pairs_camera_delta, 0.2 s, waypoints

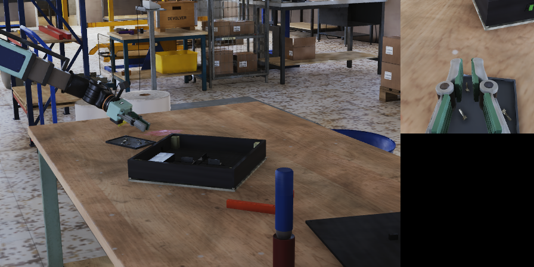R -188 -26 2227, 79 50 -37, -53 23 -82, 10. Base. Camera 583, -2 -97 -25

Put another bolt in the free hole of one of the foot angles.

position x=-1 y=+19 z=+7 rotation rx=+0.0 ry=-1.4 rz=-0.3 | base forward=+0 left=+0 turn_left=+0.0
